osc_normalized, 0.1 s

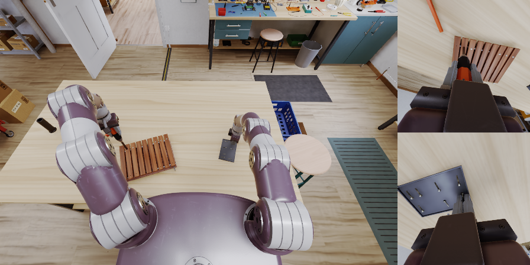R 562 -208 778, 0 0 -100, 95 -33 0, 6. L 485 449 976, -1 -1 -100, 33 -94 0, 31. Base. Camera 13 3 1709, 55 1 -83, 2 -100 0

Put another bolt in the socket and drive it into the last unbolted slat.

[0.000, 0.000, 0.000, 0.000, 0.000, 0.000, 0.83, -0.002, -0.002, -0.009, 0.000, 0.000, 0.000, 1.00, 0.000, 0.000, 0.000]
